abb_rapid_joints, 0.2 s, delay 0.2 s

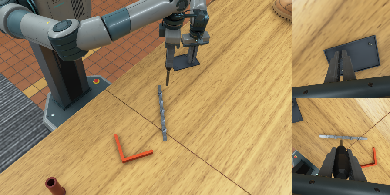R joints 105 5 -85 68 -78 101 26, 659 39 313, 0 0 -100, 62 -79 0, 28. L joints 101 53 -122 103 -88 67 9, 583 363 28, 0 0 -100, -62 -78 0, 7. Torso joints 631. Base. Camera 1058 -569 1020, -39 47 -79, 76 65 0
T_ROB_R: MoveAbsJ [105.3,5.3,-85.3,68.1,-78.2,101.0,26.4], vmax, fine, tool0;
T_ROB_R: g_MoveTo 28.2;
T_ROB_L: MoveAbsJ [101.2,53.4,-121.7,102.8,-88.0,66.7,8.6], vmax, fine, tool0;
T_ROB_L: g_MoveTo 6.8;
Set_torso [631.0];
Set_base [0.0,0.0,0.0];

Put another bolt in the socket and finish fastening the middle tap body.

T_ROB_R: MoveAbsJ [105.4,5.2,-85.2,68.1,-78.2,101.0,26.5], vmax, fine, tool0;
T_ROB_R: g_MoveTo 19.5;
T_ROB_L: MoveAbsJ [100.2,53.3,-121.9,102.9,-88.9,65.9,9.1], vmax, fine, tool0;
T_ROB_L: g_MoveTo 8.4;
